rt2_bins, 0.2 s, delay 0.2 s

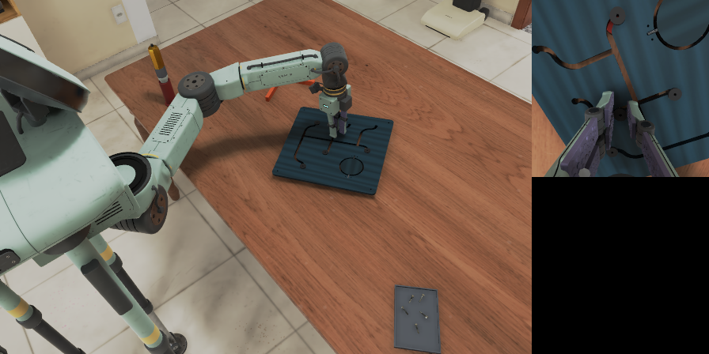R 844 38 51, 1 -4 -100, -98 -21 -1, 17. Base. Camera 178 -699 1014, 31 57 -76, 80 -58 -11

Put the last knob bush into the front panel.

0 128 128 126 130 123 124 254 128 128 128
